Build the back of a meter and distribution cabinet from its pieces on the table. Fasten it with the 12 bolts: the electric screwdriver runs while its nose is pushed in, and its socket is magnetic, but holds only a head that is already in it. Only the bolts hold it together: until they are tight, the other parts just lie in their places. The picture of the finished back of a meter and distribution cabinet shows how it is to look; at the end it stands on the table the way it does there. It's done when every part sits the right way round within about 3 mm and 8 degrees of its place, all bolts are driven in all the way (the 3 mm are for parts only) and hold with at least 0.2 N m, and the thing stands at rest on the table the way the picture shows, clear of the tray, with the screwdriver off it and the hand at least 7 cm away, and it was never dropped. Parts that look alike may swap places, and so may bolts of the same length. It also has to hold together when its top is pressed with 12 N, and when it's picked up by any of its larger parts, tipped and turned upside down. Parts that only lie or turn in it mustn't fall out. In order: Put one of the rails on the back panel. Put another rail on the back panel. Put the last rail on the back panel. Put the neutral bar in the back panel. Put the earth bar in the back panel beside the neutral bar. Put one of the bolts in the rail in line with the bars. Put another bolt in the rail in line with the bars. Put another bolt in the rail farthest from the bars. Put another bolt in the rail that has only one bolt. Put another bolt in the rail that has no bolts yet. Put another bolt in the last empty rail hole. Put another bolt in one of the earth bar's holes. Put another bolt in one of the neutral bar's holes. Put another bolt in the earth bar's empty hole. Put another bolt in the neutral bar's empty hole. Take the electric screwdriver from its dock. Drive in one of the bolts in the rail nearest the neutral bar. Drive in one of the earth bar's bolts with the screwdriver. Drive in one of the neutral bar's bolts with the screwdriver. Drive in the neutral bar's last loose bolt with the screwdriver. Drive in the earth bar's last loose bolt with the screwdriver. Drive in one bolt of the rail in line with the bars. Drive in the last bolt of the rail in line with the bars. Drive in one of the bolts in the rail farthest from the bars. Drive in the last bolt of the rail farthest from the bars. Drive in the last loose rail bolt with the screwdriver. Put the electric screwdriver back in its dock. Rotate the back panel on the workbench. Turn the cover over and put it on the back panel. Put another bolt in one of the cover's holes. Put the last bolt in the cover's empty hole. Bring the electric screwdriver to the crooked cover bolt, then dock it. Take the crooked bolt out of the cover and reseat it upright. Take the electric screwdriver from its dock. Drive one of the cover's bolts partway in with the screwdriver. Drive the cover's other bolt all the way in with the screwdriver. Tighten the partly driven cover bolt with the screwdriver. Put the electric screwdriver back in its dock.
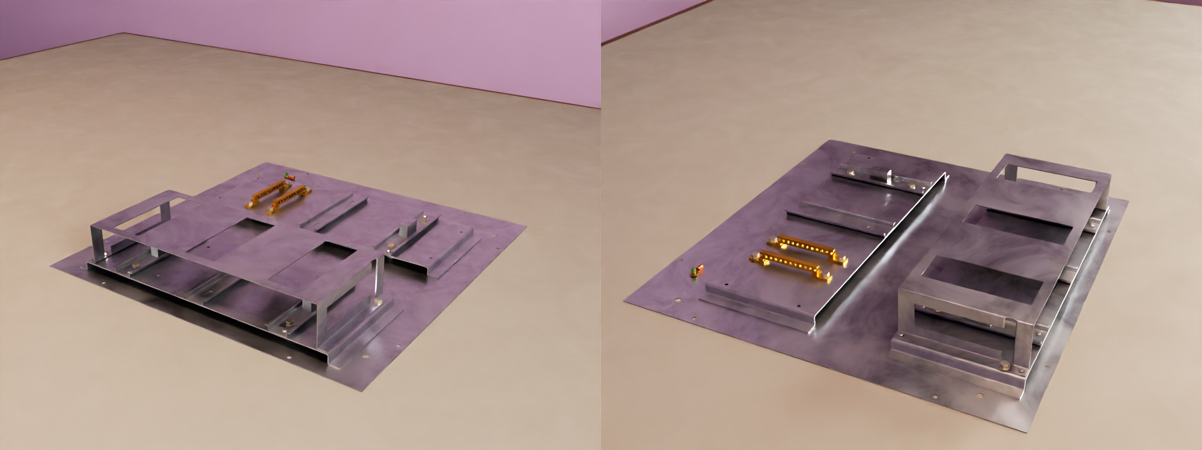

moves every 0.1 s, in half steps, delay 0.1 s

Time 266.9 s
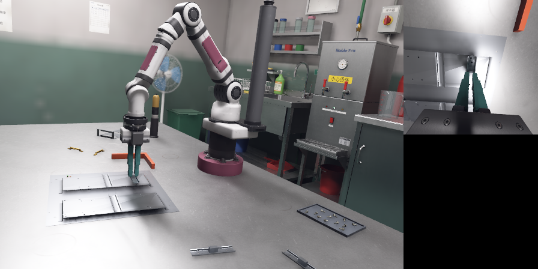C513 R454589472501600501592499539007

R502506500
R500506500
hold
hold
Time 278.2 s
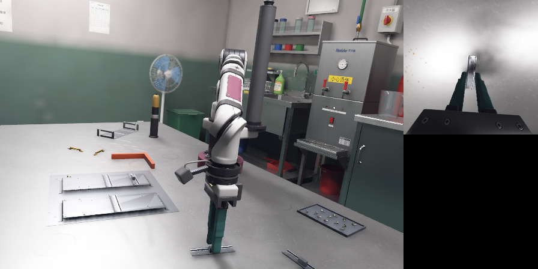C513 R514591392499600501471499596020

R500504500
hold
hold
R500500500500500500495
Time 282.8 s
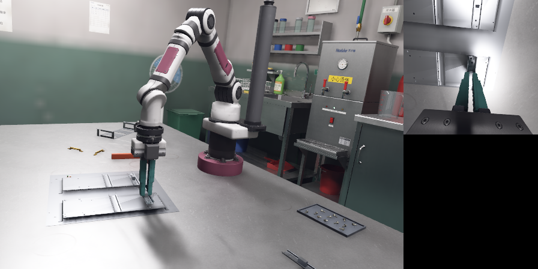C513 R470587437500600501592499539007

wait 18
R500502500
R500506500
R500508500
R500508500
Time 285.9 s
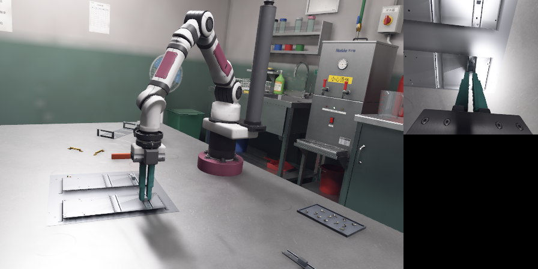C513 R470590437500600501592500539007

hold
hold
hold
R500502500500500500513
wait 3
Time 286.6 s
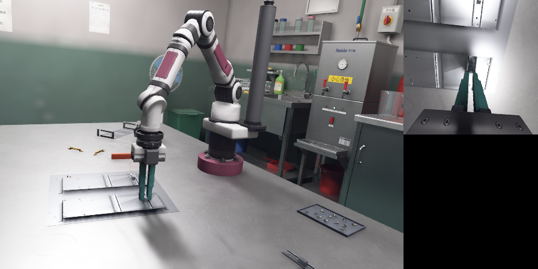C513 R470590437499600501592500539015

hold
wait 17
R500498500
R500492500
R500484500
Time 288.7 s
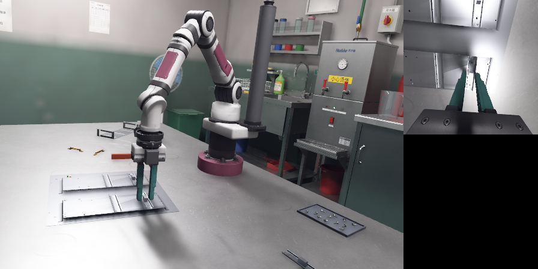C513 R470590437499600501592500539020

R502474498
R508468495
R523468488
R544472475500498500500
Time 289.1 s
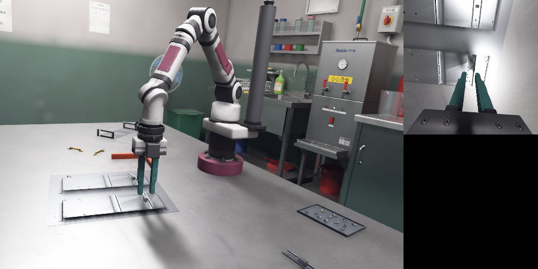C513 R471585436499600501592500539020

R567484463500496498500
R582490454500496498500
R588494450500496498500
R590494447500494498500
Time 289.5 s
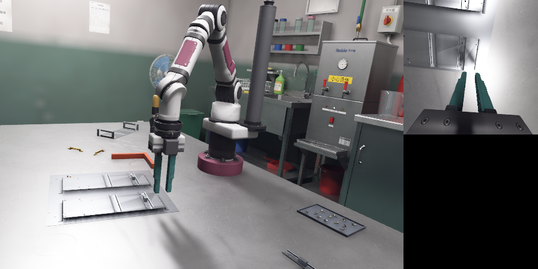C513 R481581430499600501591500541020

R594494445500494498500
R594498445498494498500
R592502443
R591502443498496498500
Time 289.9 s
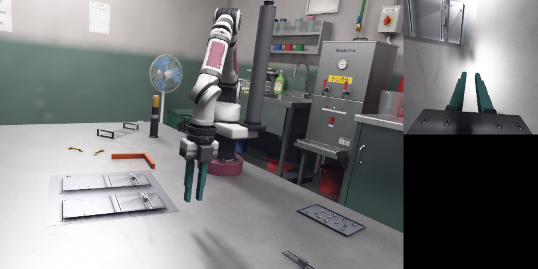C513 R504580417499600502589500545020

R590500445498494498500
R590500447498494496500
R592504449498494496500
R594508451
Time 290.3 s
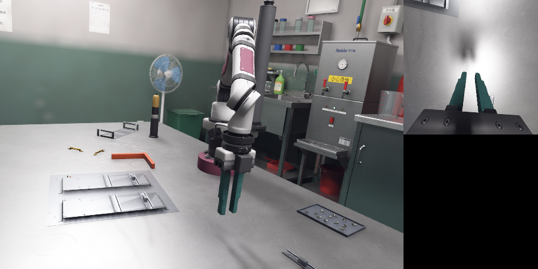C513 R523580405499600502588500548020

R594508451498496498500
R592508451498494498500
R588508452498494498500
R579510456498496498500
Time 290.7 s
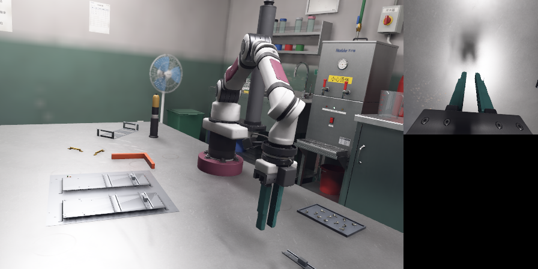C513 R543581395499600502586500551020

R565514461498496498500
R548516469
R530518480498498498500
R513514489
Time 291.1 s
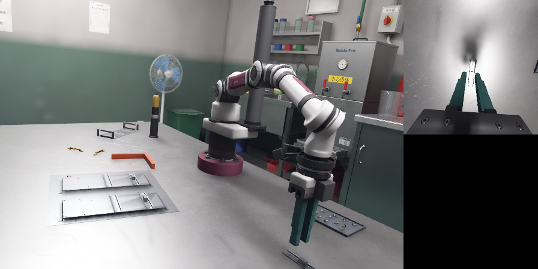C513 R558583387499600502584500553020

R504508494
R502504496
hold
hold
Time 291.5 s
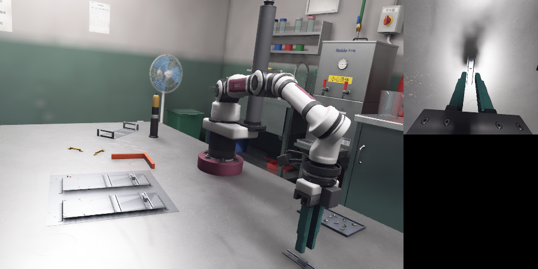C513 R559586386500600501584499554020

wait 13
R500502500
R500506500
R500512500
R500518498
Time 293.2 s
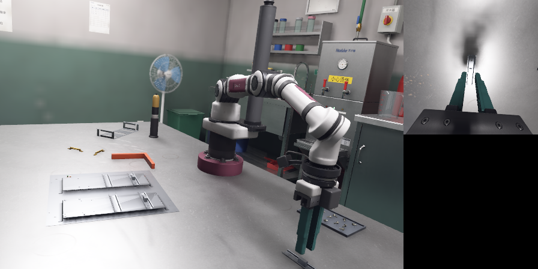C513 R559586386500600501584499554020

R500522498
R500522498
R500520500
R500512500
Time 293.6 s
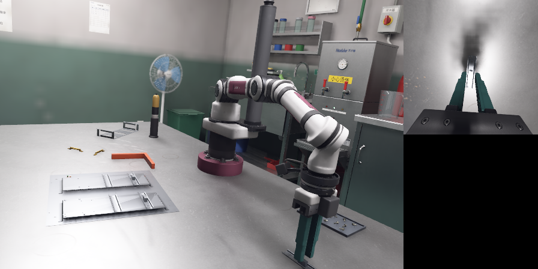C513 R559591386500600501584499554020

R500508500
hold
hold
hold
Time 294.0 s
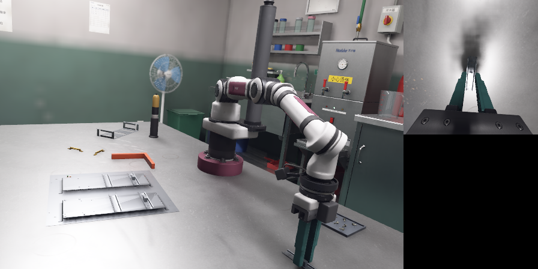C513 R559593386500600501584499554020

R500500500500500500495
hold
hold
R500500500500500500496
hold
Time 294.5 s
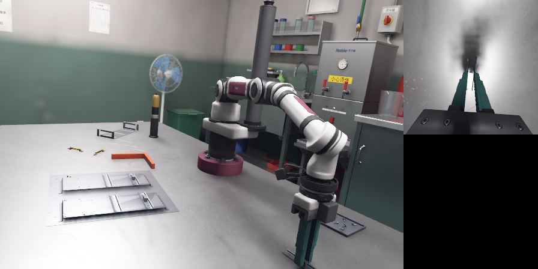C513 R559593386500600501584499554011

R500500500500500500497
hold
R500500500500500500497
hold
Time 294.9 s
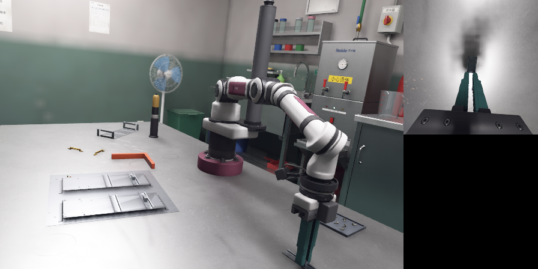C513 R559593386500600501584499554007

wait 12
R500496500
R500490500
R500480500
R496470500
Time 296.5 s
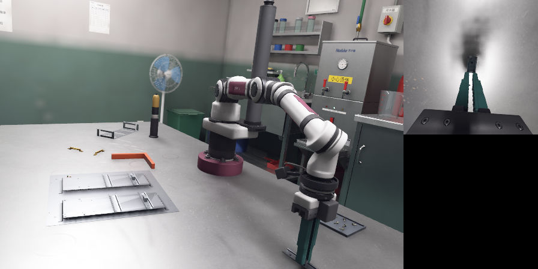C513 R559592386500600501584499554007

R480464505
R461464509
R443464516500502500500
R426466521500504500500
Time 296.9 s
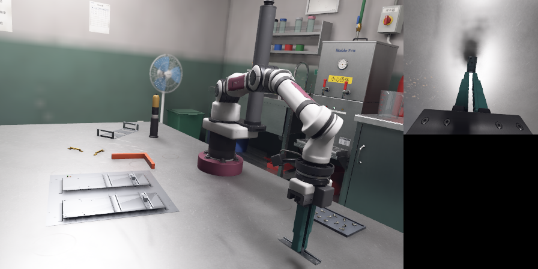C513 R556586386500600501584499554007

R412472524502504502500
R402480527502504502500
R399482531502504502500
R403482531502504500500
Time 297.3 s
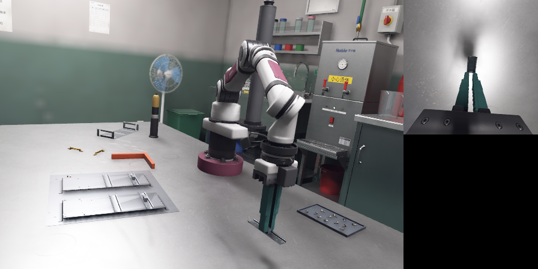C513 R537579391501600500586499552007

R406482529502504500500
R406484529502504502500
R406488527502504502500
R404490527502504502500
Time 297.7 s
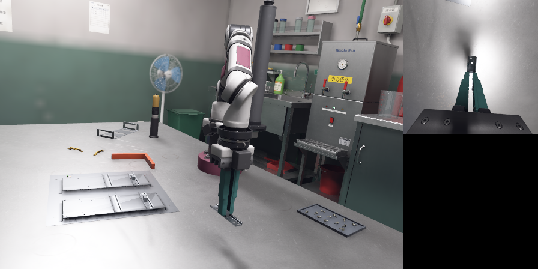C513 R516575398501600500587499549007

R402496525502504502500
R402500525502504502500
R402504527502504502500
R404504529500504502500
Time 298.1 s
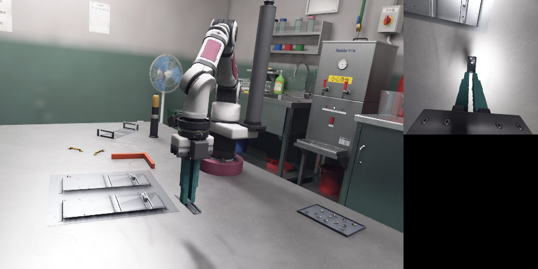C513 R495574403501600501589499546007

R406504527500504502500
R408504525502504502500
R406508527502504502500
R406512529500504502500
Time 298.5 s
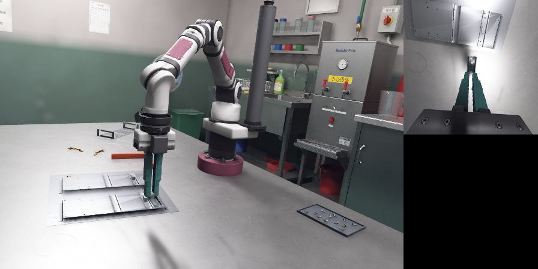C513 R475574409501600501590499544007

R404516529500504502500
R402518529500504502500
R400522527500504502500
R402526523500504502500
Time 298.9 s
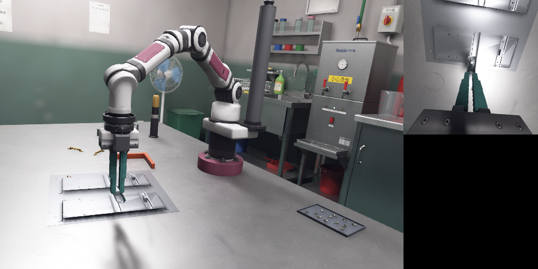C513 R454578415501600501591499541007

R418530518
R437532515500502502500
R459528511
R479520506
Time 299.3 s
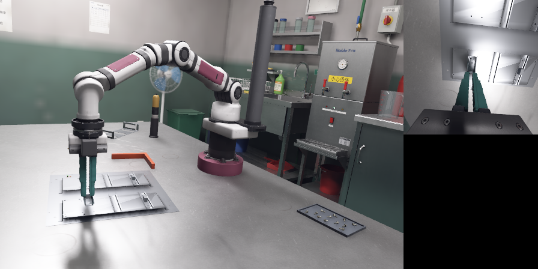C513 R437584420501600501592498539007

R492512503
R498506502
hold
hold
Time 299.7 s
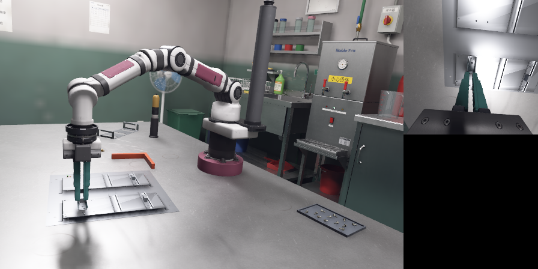C513 R434587421501600501592499539007

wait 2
R500502500
hold
R500500500
hold
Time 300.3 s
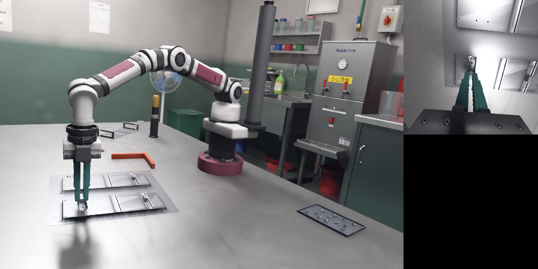C513 R434587421500600501592499539007

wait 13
R500502500
R500504500
R502508500
R502510500
R500510500502502500500
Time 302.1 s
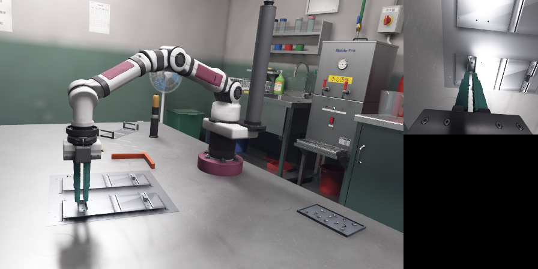C513 R434588421500600501592499539007

R500508500
R500506500500500500500
R500504500
R500504500
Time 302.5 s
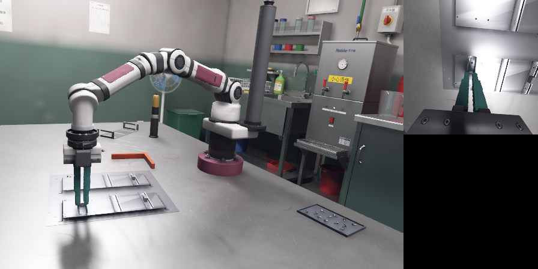C513 R434590421500600502592499538007

hold
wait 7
R500502500500500500513
hold
hold
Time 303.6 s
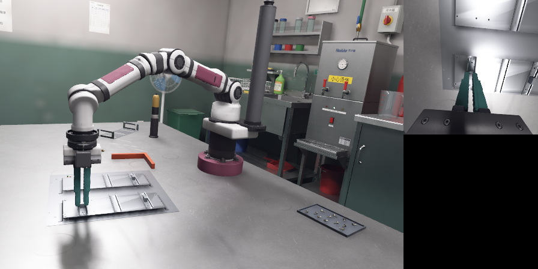C513 R434590421501600501592499539007

hold
hold
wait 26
R500496500
R500490500
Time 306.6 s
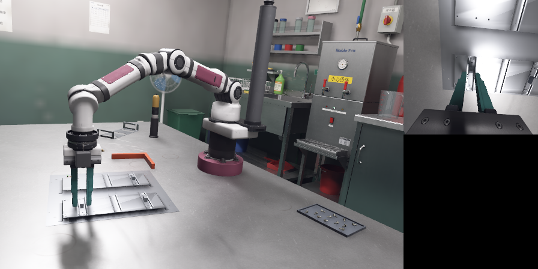C513 R434590421500600501592499539020

R500480502
R500472504
R497470514500502500500
R492472529500506500500
